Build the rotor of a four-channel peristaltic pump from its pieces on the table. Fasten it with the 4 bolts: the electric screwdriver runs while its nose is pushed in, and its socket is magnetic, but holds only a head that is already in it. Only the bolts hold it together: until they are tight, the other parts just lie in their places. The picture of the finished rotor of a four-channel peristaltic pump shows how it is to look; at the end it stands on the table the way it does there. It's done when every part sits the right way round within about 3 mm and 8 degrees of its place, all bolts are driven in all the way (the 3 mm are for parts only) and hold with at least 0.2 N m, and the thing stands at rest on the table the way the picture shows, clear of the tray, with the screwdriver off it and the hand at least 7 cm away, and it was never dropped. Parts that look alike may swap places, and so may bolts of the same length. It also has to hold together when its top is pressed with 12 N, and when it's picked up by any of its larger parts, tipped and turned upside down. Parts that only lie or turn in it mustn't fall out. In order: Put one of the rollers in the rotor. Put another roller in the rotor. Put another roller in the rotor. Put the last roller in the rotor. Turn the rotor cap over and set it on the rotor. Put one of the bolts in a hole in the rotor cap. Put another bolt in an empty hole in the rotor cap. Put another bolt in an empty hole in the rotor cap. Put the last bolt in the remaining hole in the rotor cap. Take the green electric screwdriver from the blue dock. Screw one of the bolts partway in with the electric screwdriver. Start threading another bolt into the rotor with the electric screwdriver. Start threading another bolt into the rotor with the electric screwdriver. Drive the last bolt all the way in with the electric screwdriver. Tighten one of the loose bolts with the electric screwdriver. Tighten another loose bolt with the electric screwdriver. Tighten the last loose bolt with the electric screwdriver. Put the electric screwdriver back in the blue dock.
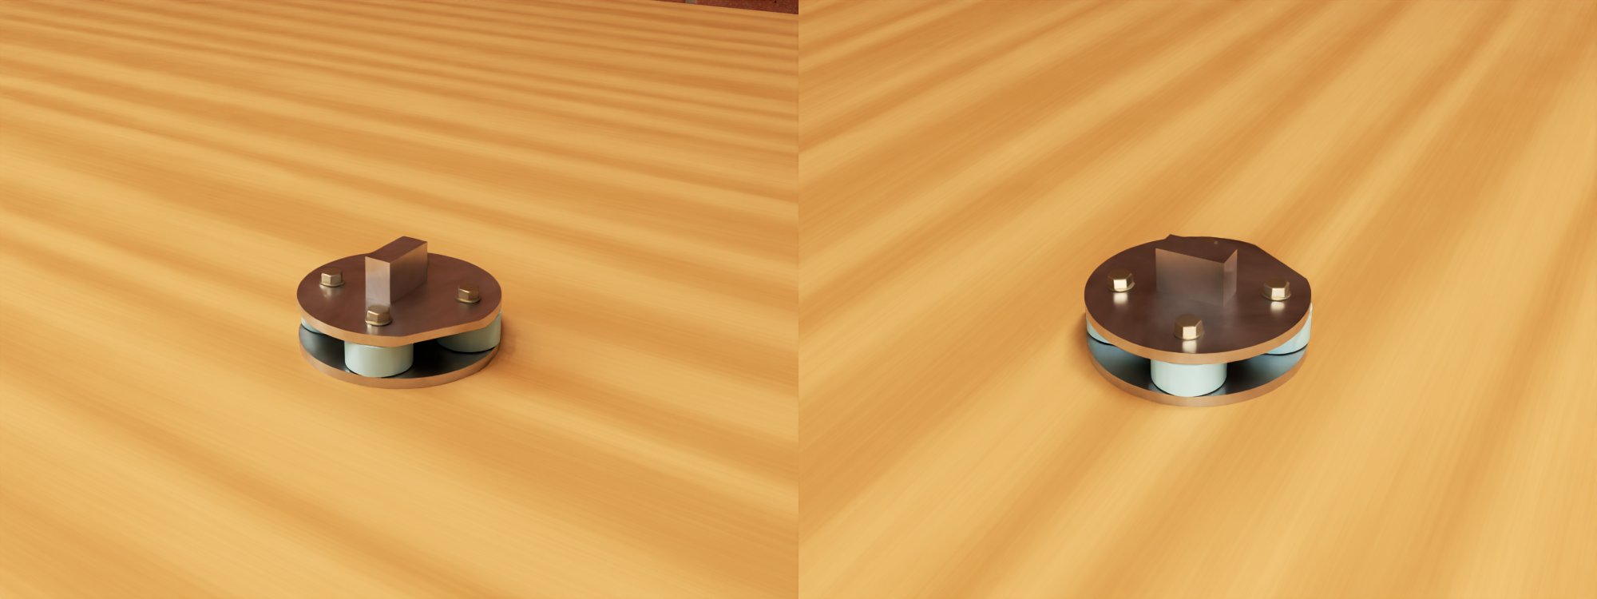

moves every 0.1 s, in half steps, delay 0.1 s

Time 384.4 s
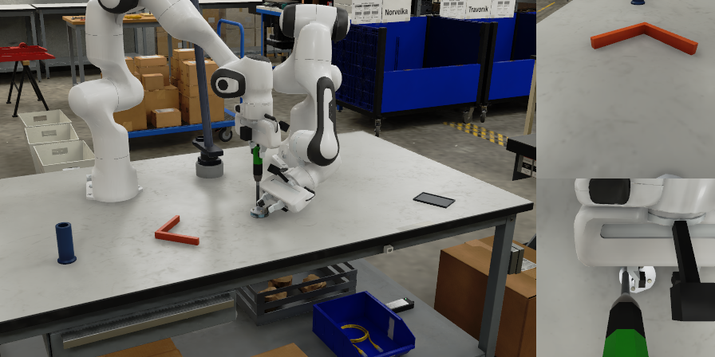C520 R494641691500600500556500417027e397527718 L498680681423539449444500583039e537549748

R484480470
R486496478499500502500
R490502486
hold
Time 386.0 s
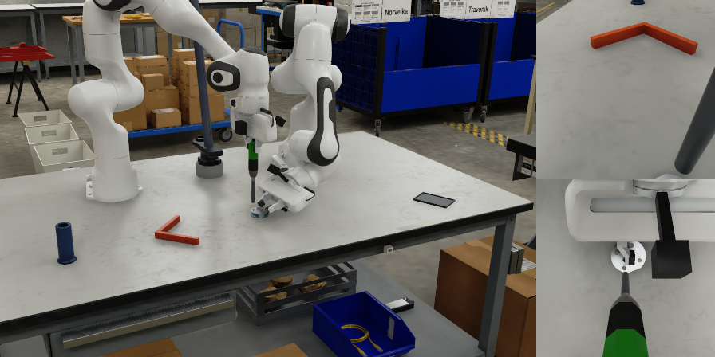C520 R490636686500600499556499417027e393526720 L498680681423539449444500583039e537549748

hold
hold
hold
hold
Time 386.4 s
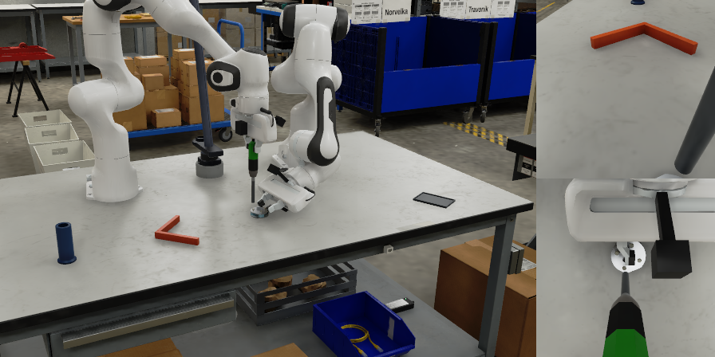C520 R490636686500600499556499417027e393526720 L498680681423539449444500583039e537549748

hold
hold
hold
hold
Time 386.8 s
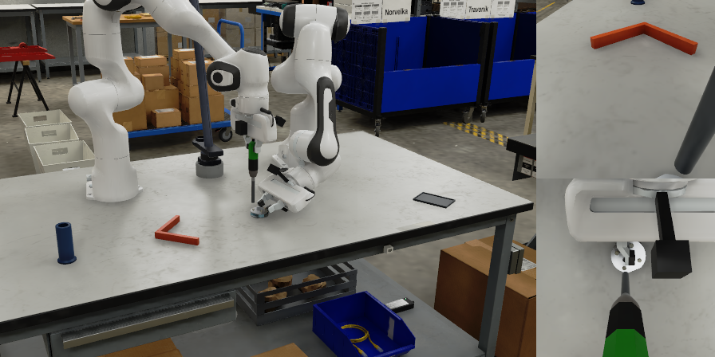C520 R490636686500600499556499417027e393526720 L498680681423539449444500583039e537549748

hold
hold
hold
hold
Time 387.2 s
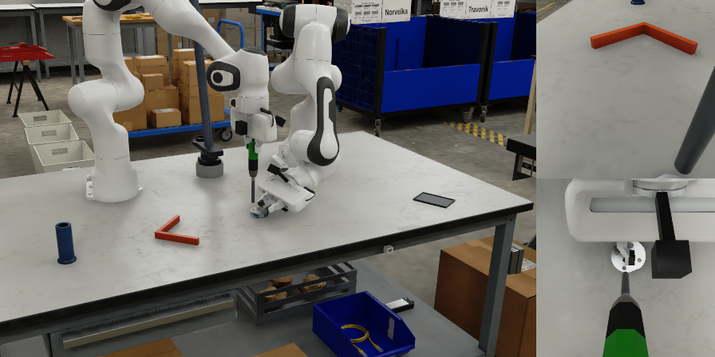C520 R490636686500600499556499417027e393526720 L498680681423539449444500583039e537549748

hold
hold
hold
hold
